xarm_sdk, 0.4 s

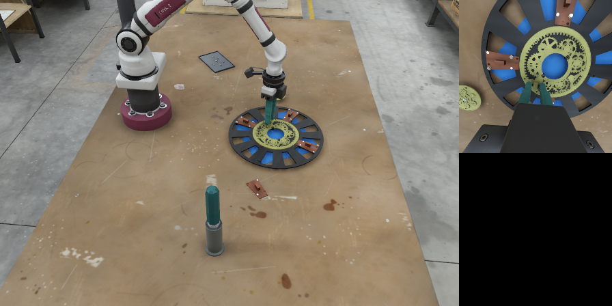R 424 -11 792, 0 0 -100, -43 -90 0, 17. Camera 385 -996 1563, -7 72 -69, 100 10 0
arm.set_servo_cartesian([423.7, -11.1, 792.0, 179.8, -0.1, -25.5])
arm.set_gripper_position(177)

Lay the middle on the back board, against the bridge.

arm.set_servo_cartesian([432.8, -14.9, 813.6, 179.8, -0.1, -25.5])
